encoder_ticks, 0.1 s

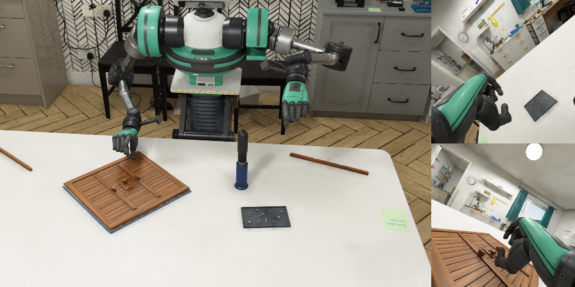R joints -19 33 -10 124 -59 -23 94, 483 -217 77, 76 13 -64, 65 -12 75, 11, tips 18 28 106, 17 66 108, 6 43 74, -10 41 66, -21 39 59. L joints 56 75 -35 117 59 -61 34, 558 308 281, 28 -3 -96, -96 9 -28, 10, tips 18 -29 106, 18 -65 108, 6 -44 74, -10 -40 66, -21 -39 59. Torso joints 232. Base. Camera 1854 208 1027, -84 -8 -53, -9 100 0
1837,2419,1936,3457,1372,1787,3120,11,18,28,106,17,66,108,6,43,74,-10,41,66,-21,39,59,2684,2899,1653,3377,2720,1349,2436,10,18,-29,106,18,-65,108,6,-44,74,-10,-40,66,-21,-39,59,232,0,0,2048

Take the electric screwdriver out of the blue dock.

1836,2419,1942,3453,1370,1792,3126,11,18,28,107,18,65,108,6,44,74,-10,41,66,-21,39,59,2688,2891,1651,3378,2713,1340,2439,10,18,-28,106,18,-65,108,6,-44,74,-10,-40,66,-21,-39,59,232,0,31,2049
